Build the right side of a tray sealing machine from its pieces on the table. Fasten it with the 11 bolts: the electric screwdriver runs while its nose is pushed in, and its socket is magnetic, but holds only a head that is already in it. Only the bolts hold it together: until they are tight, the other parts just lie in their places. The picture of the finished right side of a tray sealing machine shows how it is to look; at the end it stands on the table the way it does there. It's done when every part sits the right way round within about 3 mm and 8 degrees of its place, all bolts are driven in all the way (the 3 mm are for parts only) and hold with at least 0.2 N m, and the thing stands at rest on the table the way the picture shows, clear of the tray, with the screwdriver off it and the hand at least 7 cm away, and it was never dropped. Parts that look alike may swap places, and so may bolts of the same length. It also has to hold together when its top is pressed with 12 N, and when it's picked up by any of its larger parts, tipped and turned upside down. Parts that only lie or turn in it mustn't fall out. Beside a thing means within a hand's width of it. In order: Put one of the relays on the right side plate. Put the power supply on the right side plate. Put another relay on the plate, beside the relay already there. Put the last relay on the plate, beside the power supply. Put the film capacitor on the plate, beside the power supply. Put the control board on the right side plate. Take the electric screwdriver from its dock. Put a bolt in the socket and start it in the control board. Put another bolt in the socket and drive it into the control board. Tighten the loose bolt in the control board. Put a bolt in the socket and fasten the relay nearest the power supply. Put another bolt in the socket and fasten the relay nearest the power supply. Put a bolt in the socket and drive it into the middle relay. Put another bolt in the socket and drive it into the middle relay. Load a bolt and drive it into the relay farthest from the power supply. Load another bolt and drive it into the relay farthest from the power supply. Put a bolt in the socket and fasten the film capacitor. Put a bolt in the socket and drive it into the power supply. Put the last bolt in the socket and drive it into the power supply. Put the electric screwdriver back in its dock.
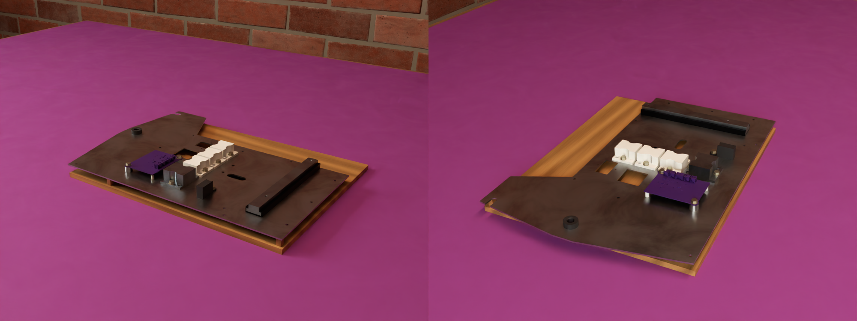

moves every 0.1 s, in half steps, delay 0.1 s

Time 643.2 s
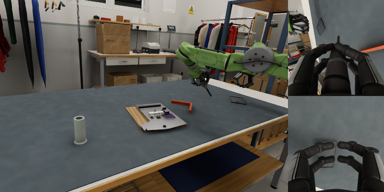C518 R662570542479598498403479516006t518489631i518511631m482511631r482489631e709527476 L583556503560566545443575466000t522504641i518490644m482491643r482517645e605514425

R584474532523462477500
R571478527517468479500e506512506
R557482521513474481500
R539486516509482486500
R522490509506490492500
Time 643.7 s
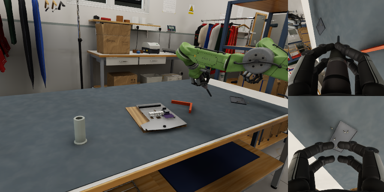C518 R681564551495599511401497484006t518489631i518511631m482511631r482489631e711529477 L583556503560566545443575465000t522504641i518490644m482491643r482517645e605515425

R510496502502496496500
hold
hold
hold
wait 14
R502500500500504500500
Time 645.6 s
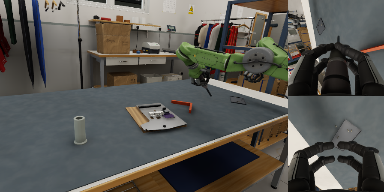C518 R683563552497599512402500481006t518489631i518511631m482511631r482489631e711529477 L583556503560566545443575465000t522504641i518490644m482491643r482517645e605515425

R502504500500512502500
R504510498498524502500
R508518498496542504500
R512524497496560506500
R514528495494574506500
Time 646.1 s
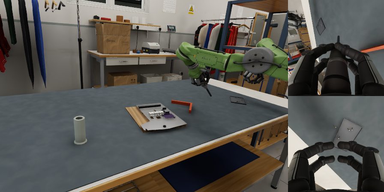C518 R683566552498599511400498500006t518489631i518511631m482511631r482489631e712529477 L583556503560566545443575465000t522504641i518490644m482491643r482517645e605515425

R514532493494582506500
R514532491496586504500
R514532489496586504500
R512530489496584504500
R509532488496584504500e502508496
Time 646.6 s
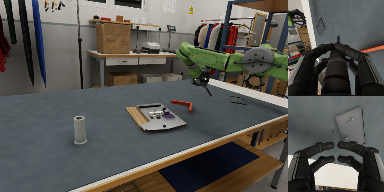C518 R687575550500600507428495570006t518489631i518511631m482511631r482489631e713528475 L583556503560566545443575465000t522504641i518490644m482491643r482517645e605515425

R507532486496586502500e502516498
R505532484496586500500
R503532484496584500500
R503532484496584500500
R501530484498584500500e500504498
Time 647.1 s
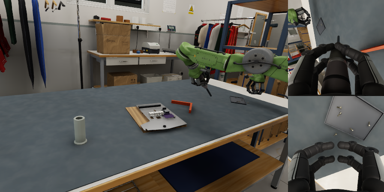C518 R688584547502600502501498600006t518489631i518511631m482511631r482489631e714529473 L583556503560566545443575465000t522504641i518490644m482491643r482517645e605515425

R499530486498580498500e498516498
R497528488498572498500 Le500496500
R498520490498556498500e498504502
R498512492500536498500
R500508496500520500500
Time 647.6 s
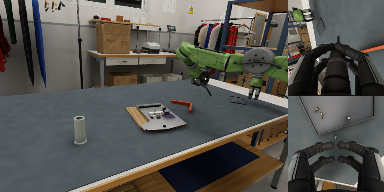C518 R688592544503600497565501576006t518489631i518511631m482511631r482489631e714531473 L583556503560566545443575466000t522504641i518490644m482491643r482517645e605515425

R500500498500508500500
hold
hold
hold
hold
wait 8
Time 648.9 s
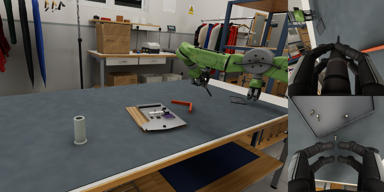C518 R688593543503600497571500570006t518489631i518511631m482511631r482489631e713531473 L583556503560566545443575465000t522504641i518490643m482491643r482517645e605515425

R502502498500502500500
R502508498
R500516496500504500500
R500522496500508500500
R500524496502508502500
R502526498502508502500
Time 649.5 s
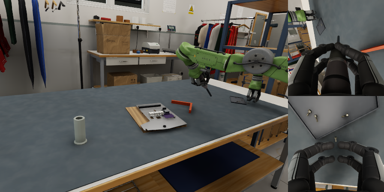C518 R688596543503600496574500567006t518489631i518511631m482511631r482489631e713532473 L583556503560566545443575465000t522504641i518490643m482491643r482517645e605515425

R502522498
R500514498500502500500
R498508500
R500506500
hold
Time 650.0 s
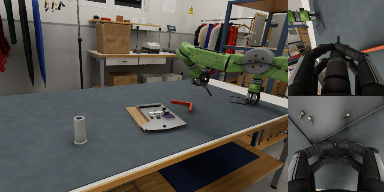C518 R687601543502600497576500564005t518490630i518511630m482511631r482489631e713534473 L583556503560566545443575465000t522504641i518490643m482491643r482517645e605515425

Rt500499501
Rt500501501i500500501m500499500r500501500
Rt500505501i500496501m500495500r500505500
hold
Rt500504501i500496501m500495500r500505500
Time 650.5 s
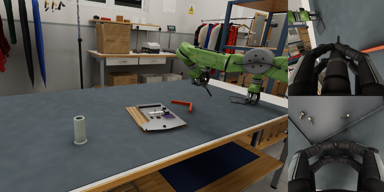C518 R687601543502600497576500565002t518492630i518510630m482509631r482491631e714534473 L583556503560566545443575466000t522504641i518490643m482491643r482517645e605515425

Rt500500499i500498499m500498498r500502498
Rt500501498i500495497m500496496r500505496
hold
Rt500503499m500495497r500505497
Ri500496499m500495498r500505498
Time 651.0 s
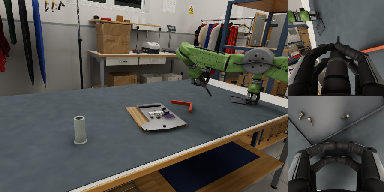C518 R687601543502600497576500565000t518493629i518507629m482506629r482494630e713534473 L583556503560566545443575465000t522504641i518490643m482491643r482517645e605515425

hold
hold
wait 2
R502500496
R502498496
R502490498
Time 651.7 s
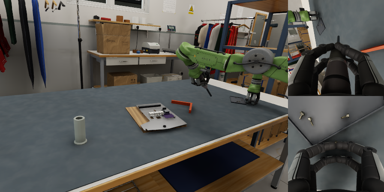C518 R687601543502600497576500565000t518494629i518507630m482506630r482494630e714534473 L583556503560566545443575465000t522504641i518490643m482491643r482517645e605515425

R504482498i500494497m500494497r500506497
R504478498t500503498m500493496r500507496
R502476498t500504498i500493496m500492496r500508496
R500482498t500505497i500492495r500508495
R500488498i500491495m500491495r500509495
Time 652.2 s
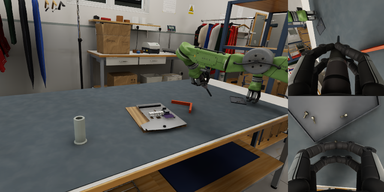C518 R688597543502600497576500565000t518494630i518507630m482506630r482494630e714532472 L583556503560566545443575465000t522504641i518490643m482491643r482517645e605515425

Rt500506496i500490494m500490494r500510494
R502498498r500511493
Rr500510494
Rt500503498i500495497m500494497r500506497
Rt500502499i500496498m500495498r500505498
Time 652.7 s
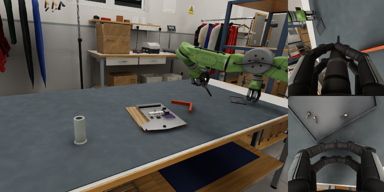C518 R687595543502600497576500565000t518494630i518507630m482506630r482494630e714532472 L583556503560566545443575465000t522504641i518490643m482491643r482517645e605515425

hold
Rr500505497
R502496498 L502494498
R502484498 L502484498
R502468498e498472502 L502466498e500470500
R502454498e498452504 L502452496e500450500
R502446500e498444504 L500444496e498442502
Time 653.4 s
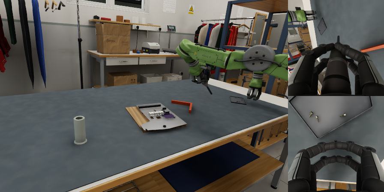C518 R687591543502600497576500565000t518494630i518506630m482506630r482494630e714529472 L583551503560566545443575465000t522504641i518490643m482491643r482517645e605513425

R502446498e498446504 L502444498e498446502
R500448498e498450504 L502446498e498450502
R500460498e498460502 L502458498e500460502
R502476500i500496498 L500476498
hold
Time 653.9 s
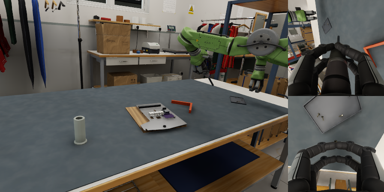C518 R687578543502600497576500565000t518495630i518506630m482506630r482494630e714515472 L583539503560566545443575465000t522504641i518490643m482491643r482517645e605499425

L502496498
hold
hold
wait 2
R500498498
R494500496500496502500 L502508498
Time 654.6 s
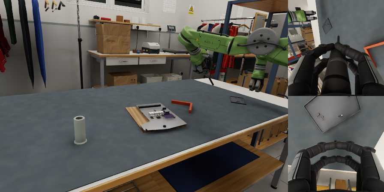C518 R688578543502600497576500565000t518495630i518506630m482506630r482494630e714514472 L583539503560566545443575465000t522504641i518490643m482491643r482517645e605498425

R486502495498490506500 L502524498e500528502
R469506489494480510500 L500548498e498552502
R453508484493470516500 L498568498500498500500
R435510479491458524500 L498562500500498502500
R421512475491450530500 L500544498
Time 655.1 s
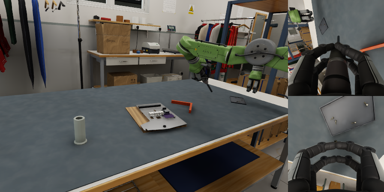C518 R679579540494599492563510577000t518495630i518506630m482506630r482494630e713518473 L583551503560566545443575465000t522504641i518491643m482491643r482517645e605507425

R417518472494448534500 L502522496
R415518472496448536500 L502506496
R413520472500448538500 L502498498
R411522474502450540500
R409522472504450542500
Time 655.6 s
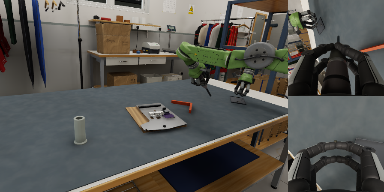C518 R654584533470593479513526596000t518495630i518506630m482506630r482494630e709521476 L583556503559567545443574465000t522504641i518491643m482491643r482517645e605510425

R409520472508452542500
R409520472510454544500
R407518474512456546500e473516519
R413514474512462542500
R423512471512470536500
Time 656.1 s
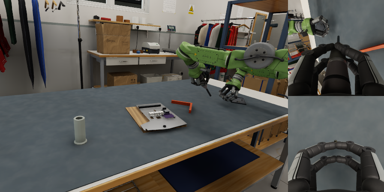C518 R628590525448579467462513591000t518495630i518506630m482506630r482494630e702527481 L583556503559567545443574465000t522504641i518491643m482491643r482517645e605510425

R439506473509480526500
R455498478507488516500
R467492481504494510500
R473490483
R477490485
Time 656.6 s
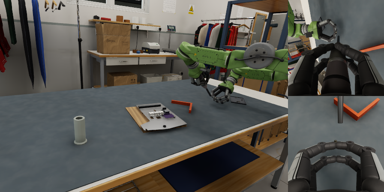C518 R613590519441572463448500585000t518495630i518506630m482506630r482494630e697529482 L582556503559567545443574465000t522504641i518491643m482491643r482517645e605510425

R481490489
R488492493
R494494494
R500496496i500496497
hold
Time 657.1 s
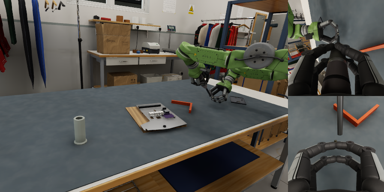C518 R609588517441572464448500585000t518495630i518506630m482506630r482494630e695528481 L582556503559567545443574465000t522504641i518491643m482491643r482517645e605510425

R502498498
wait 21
R498498500
R494496502
R490494504
R488492505
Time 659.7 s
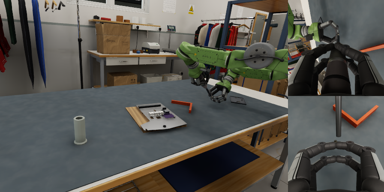C518 R608588517441572464448500585000t518495630i518506630m482506630r482494630e694528481 L582556503559567545443574465000t522504641i518491643m482491643r482517645e605510425

R492488500
R498490498
R498492496
hold
hold
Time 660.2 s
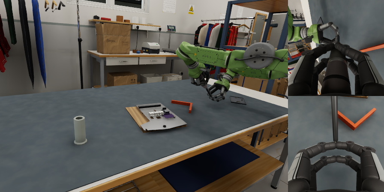C518 R605586517441572464448500585000t518495630i518506630m482506630r482494630e693527482 L582556503559567545443574465000t522504641i518491643m482491643r482517645e605510425

R500496500
hold
hold
R502496498
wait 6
R500496498
R498496496
R498494496
